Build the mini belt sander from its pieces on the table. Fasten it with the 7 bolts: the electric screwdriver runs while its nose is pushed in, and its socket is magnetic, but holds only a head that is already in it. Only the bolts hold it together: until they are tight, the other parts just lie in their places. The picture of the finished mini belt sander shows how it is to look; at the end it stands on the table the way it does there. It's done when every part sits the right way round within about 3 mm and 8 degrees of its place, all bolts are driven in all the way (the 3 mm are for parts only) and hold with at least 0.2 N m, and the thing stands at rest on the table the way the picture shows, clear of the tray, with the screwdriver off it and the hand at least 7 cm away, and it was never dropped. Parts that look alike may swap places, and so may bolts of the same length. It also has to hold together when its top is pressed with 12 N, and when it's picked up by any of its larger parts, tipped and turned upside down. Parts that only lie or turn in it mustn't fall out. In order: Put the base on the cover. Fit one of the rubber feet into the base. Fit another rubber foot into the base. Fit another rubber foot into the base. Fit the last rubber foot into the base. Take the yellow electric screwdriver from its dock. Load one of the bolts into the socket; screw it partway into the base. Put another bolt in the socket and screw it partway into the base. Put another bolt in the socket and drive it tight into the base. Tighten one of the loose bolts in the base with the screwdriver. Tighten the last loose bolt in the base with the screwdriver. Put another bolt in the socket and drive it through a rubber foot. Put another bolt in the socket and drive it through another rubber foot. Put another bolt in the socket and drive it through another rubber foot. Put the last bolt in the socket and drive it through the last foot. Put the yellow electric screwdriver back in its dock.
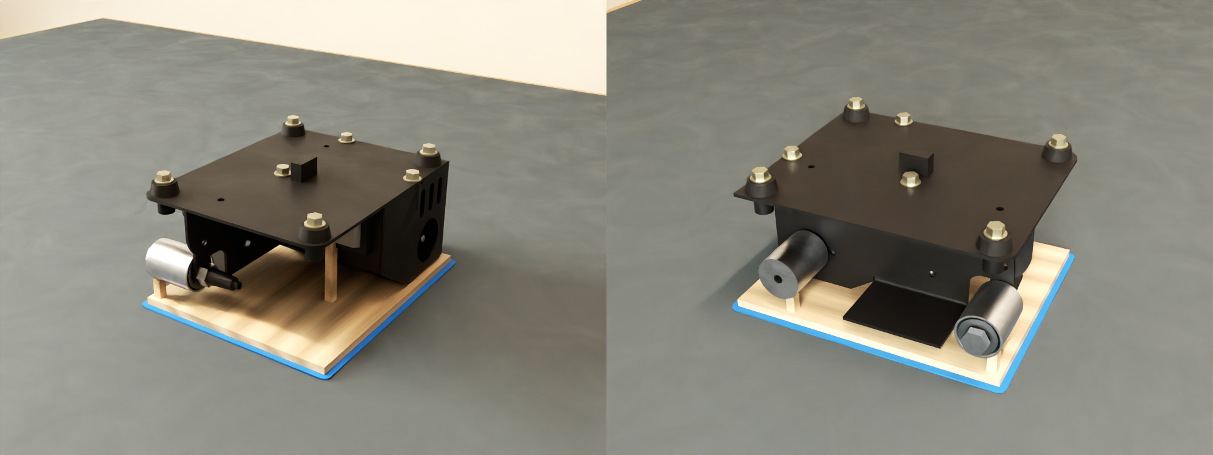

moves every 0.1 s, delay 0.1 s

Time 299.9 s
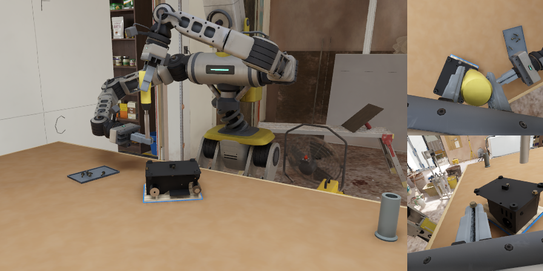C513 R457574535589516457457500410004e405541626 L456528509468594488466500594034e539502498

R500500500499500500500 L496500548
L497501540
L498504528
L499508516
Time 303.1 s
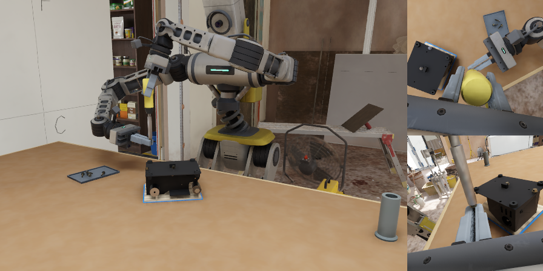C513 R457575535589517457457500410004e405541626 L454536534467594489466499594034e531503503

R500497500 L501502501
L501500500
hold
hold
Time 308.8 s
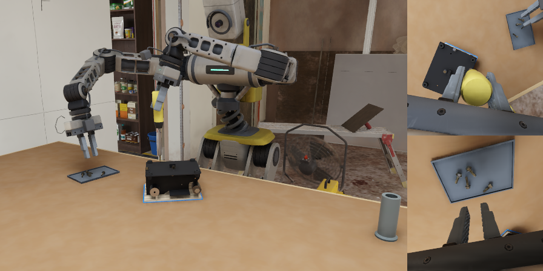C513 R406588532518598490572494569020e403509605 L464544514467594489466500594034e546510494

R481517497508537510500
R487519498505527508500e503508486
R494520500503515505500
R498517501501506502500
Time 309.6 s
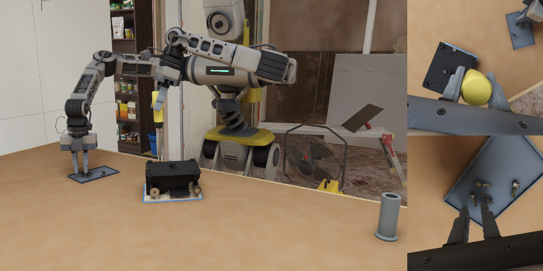C513 R398601531499600500598501518020e406512595 L464544514467594489466500594034e546510494

hold
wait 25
R500500500500500500492 L500500500
L500501500
L501501500
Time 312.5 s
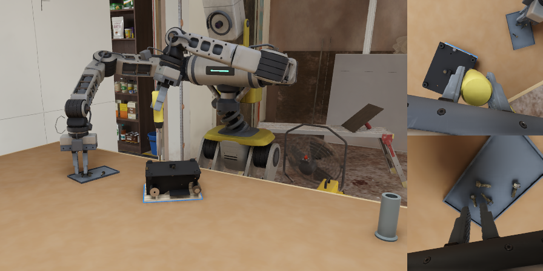C513 R398601531499600500598501518012e406512595 L464544514467594489466500594034e546510494

L501501500
R500503500 L500502500
R500508500500501499500 L500504500
R500510500 L500504500
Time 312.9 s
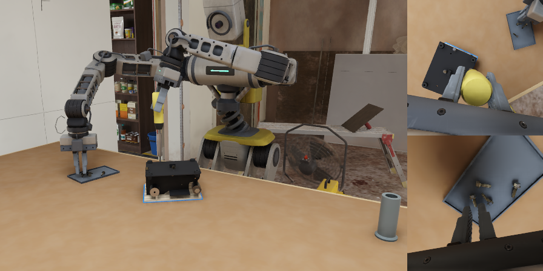C513 R398601531499600500598501518012e406512594 L464545514467594489466500594034e547511494

R500508500
R499505501499500500503
R498502502
R498501504500500500495
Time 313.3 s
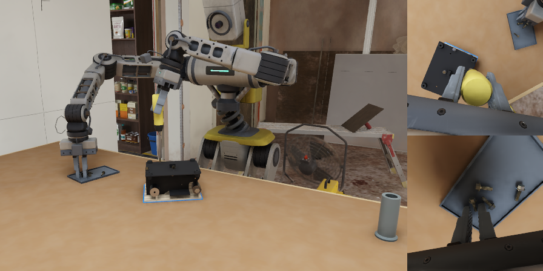C513 R398605531500600499599500517014e406514594 L464546514467594489466500594034e547512494

R497501505
R498501505
hold
hold
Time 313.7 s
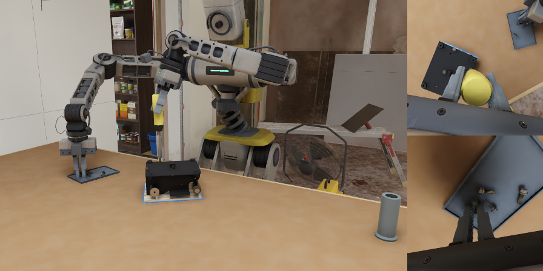C513 R397605533500600499599500517008e405514595 L464546514467594489466500594034e547512494

hold
R499501501500500500492
hold
hold
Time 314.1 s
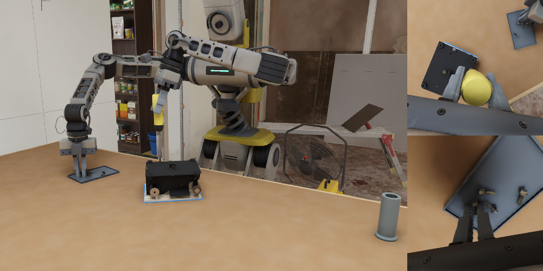C513 R397605533500600499599500517004e405514596 L464546514467594489466500594034e547512494

hold
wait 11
R500500500
R500494500 L500502500
R501485500500499500500 L500505500
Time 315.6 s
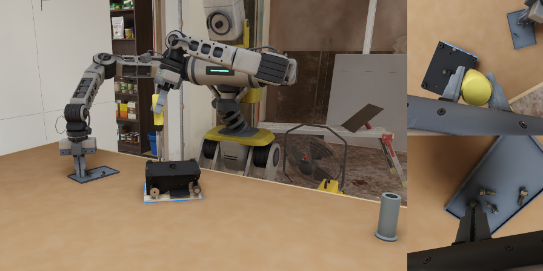C513 R397605533500600499599500517004e405514596 L464546514467594489466500594034e547512494

R505477500499492498500 L501506501
R510474500498483495500 L501506501
R516477500496473491500 L501506500e501500499
R521482500493464489500e496501515 L500508500
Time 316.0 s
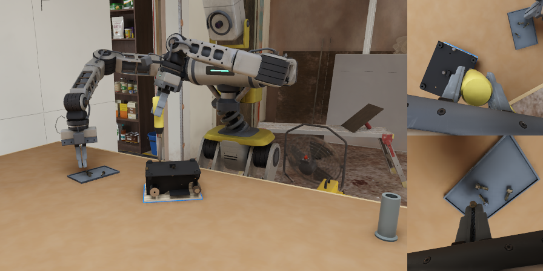C513 R400595533506600497594496535004e404511599 L464548514467594488466500594034e547513494

R522488500490460489500 L500508500e500502500
R521493501488460490500
R520493499486461491500 L500506500
R520495500484461491500
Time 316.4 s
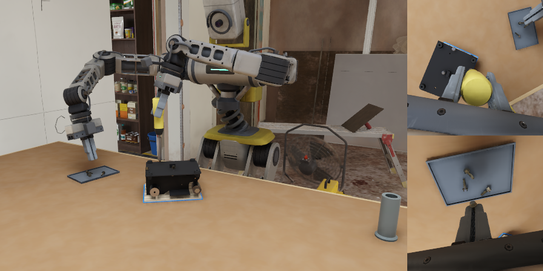C513 R409590533525596491557493582004e403512605 L464549514467594488466500594034e547513493

R519495500482462492500
R518495500480462493500
R518495500479463493500 L500506500
R518496500477464494500
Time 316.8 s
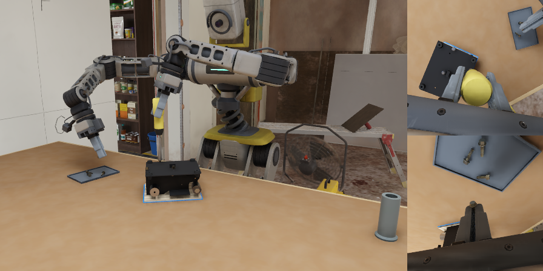C513 R418587533543589484503516599004e402517610 L464549514467594488466500594034e547513493

R517496500475466495500
R517495500473467495500 L500506500
R516495501471468496500
R516496501470469496500 L500506499
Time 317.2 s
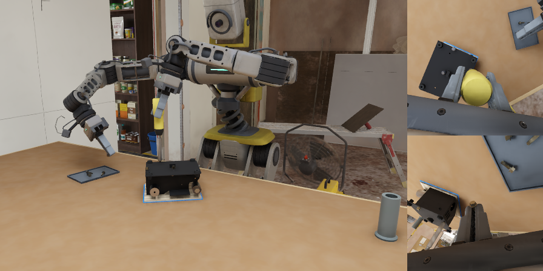C513 R425585533560577478459553575004e402522614 L464549514467594488466500594034e547513493

R517495500469471497500
R517495500467472498500 L500506500
R517495500466474498500 L500506500
R516495500465475498500 L500507500
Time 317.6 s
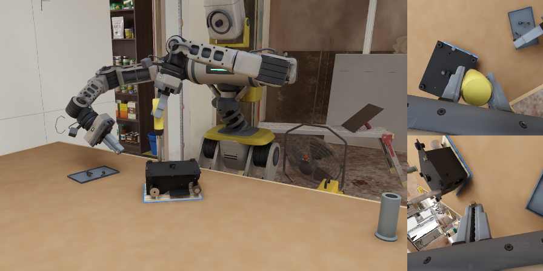C513 R433583534573563473440578519004e402528617 L464549514467594488466500594034e547513493

R517494500463477499500
R518494500462479499500e502510505
R518494501462481500500
R519494501461483500500 L500507500
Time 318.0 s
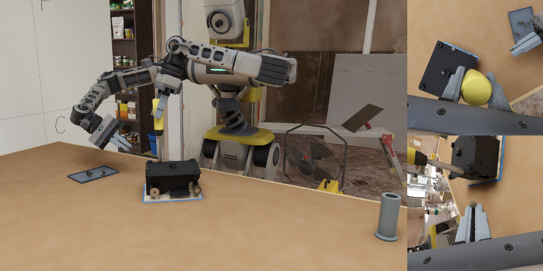C513 R440580534584545469445571455004e403533619 L464550514467594488466500594034e547513493

R520493500460485500500
R521493500459487500500
R522493501461489501500 L500507499
R521493502466492501500
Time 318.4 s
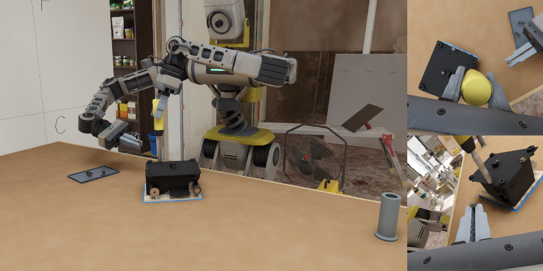C513 R450577534590526466459529413004e405540621 L464550514467594488466500594034e547513493

R519494502476495500500 L500507500
R516496501486498500500
R509498500494499500500
hold
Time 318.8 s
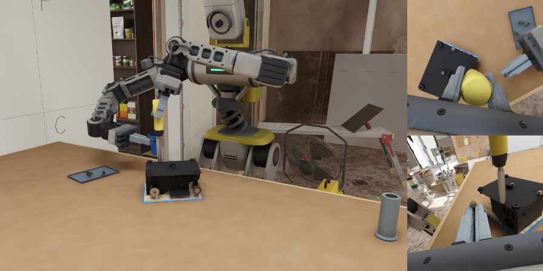C513 R457575535592516465465500406004e407545623 L464550514467594488466500594034e547513493

hold
hold
hold
R500500500
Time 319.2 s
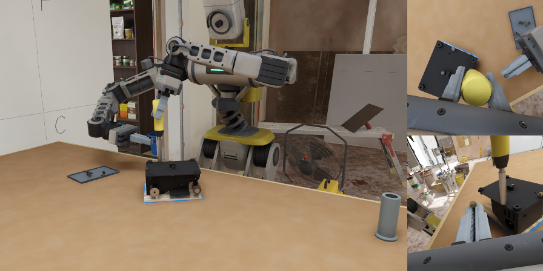C513 R458575535593516465465500406004e407545623 L464550514467594488466500594034e547513493

hold
hold
hold
hold
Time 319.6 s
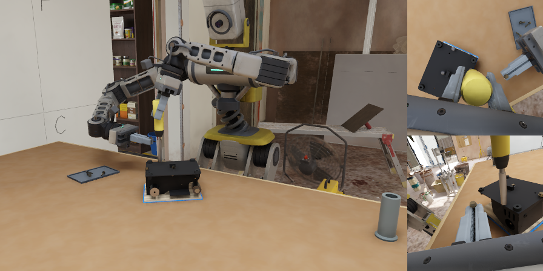C513 R458574535593516465465500406004e407545623 L464550514467594488466500594034e547514493

hold
hold
hold
hold
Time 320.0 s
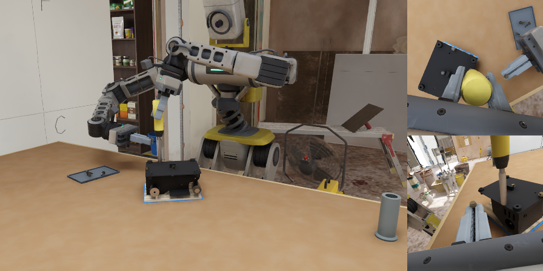C513 R458574535593516465465500406004e407545623 L464550514467594488466500594034e547513493

hold
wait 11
L500503500
L500498500
L500493499
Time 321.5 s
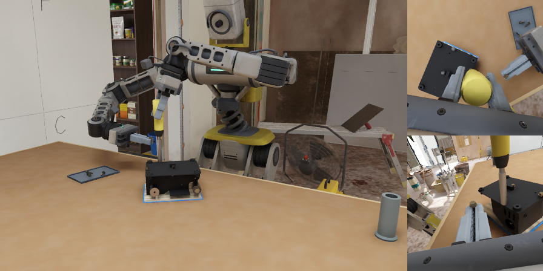C513 R458574535593516465465500406004e407545623 L464550514467594488466500594034e547513493

L499488498
L497481492
L493480482
L490486472
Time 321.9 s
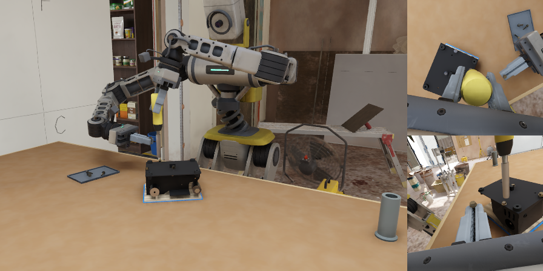C513 R458574535593516465465500406004e407545623 L463544512468594489467500594034e547511494

L488494465
L488501467
L490506474
L494509484
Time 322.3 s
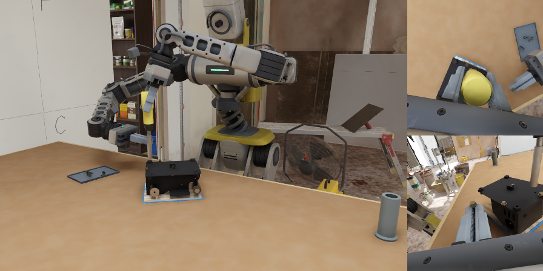C513 R457574535593516465465500406004e407545623 L458542498468594489467499594034e545510495

L498510493
L500508498
hold
hold
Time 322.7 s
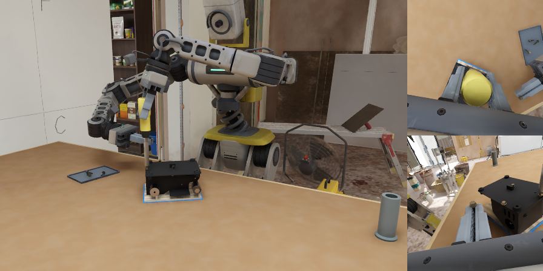C513 R457574535593516465465500406004e407545623 L457546495467594489467500594034e544512495

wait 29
L500500501
L500501501
L500502500e501498500
Re498497500 L501502500
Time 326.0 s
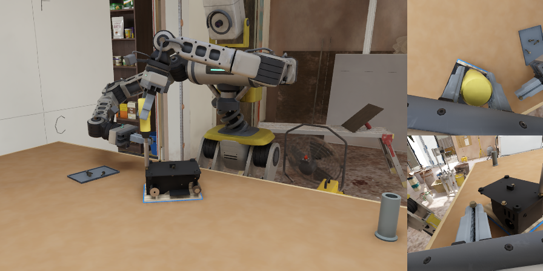C513 R458575535593516465465500406004e407545623 L457547495467594489466500594034e544513495

L501502500
L500504500
L500506500
L500508500
